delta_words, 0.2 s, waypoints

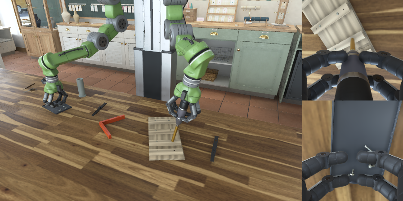R -530 563 1053, -7 100 4, 50 0 87, 10, tips 18 -13 131, 18 13 131, -18 13 130, -18 -13 130. L 106 438 712, -18 98 11, 84 22 -50, 13, tips 19 15 130, 18 -14 130, -18 -13 130, -18 14 131. Base. Camera 589, -1 46 89, 100 1 0

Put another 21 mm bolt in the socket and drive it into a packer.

R away 1 tipaway 0 open 1t500501500i500499500m500500500r500500500 L right 26 down 8 near 14 tipaway 6 tipleft 11 close 13t500494497i500512493m500510494r500488493 B500500500
